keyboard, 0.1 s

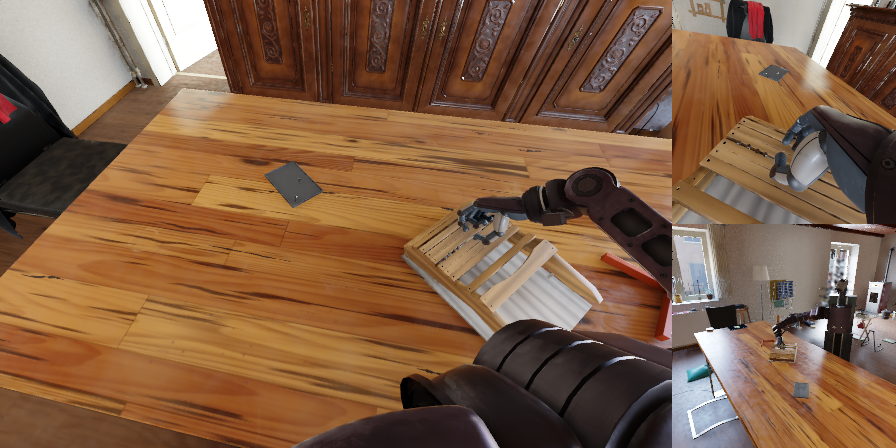R 266 487 335, -35 90 -27, -59 1 80, 6, tips 14 26 90, 15 53 91, 5 36 62, -8 34 55, -18 33 50. Base. Head -24 53. Camera 578, 0 80 60, 100 0 0

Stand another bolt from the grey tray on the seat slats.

> r5
